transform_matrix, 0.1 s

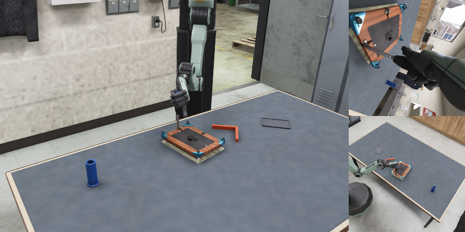R 702 -220 178, 48 -79 -39, 84 54 -6, 0, tips 81 114 95, 28 40 87, 7 37 71, -16 38 60. Base. Camera 2132 -265 836, -90 5 -44, 5 100 1
matrix: -0.260 0.836 0.482 0.702 0.292 0.544 -0.787 -0.220 -0.921 -0.064 -0.385 0.178; gripper: 0.000; thumb: 0.081 0.114 0.095; index: 0.028 0.040 0.087; middle: 0.007 0.037 0.071; ring: -0.016 0.038 0.060
base: 0.000 0.000 0.000

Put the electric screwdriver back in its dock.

matrix: -0.256 0.838 0.481 0.703 0.291 0.542 -0.789 -0.220 -0.922 -0.062 -0.383 0.174; thumb: 0.079 0.115 0.096; index: 0.028 0.041 0.080; middle: 0.007 0.041 0.069; ring: -0.016 0.039 0.058
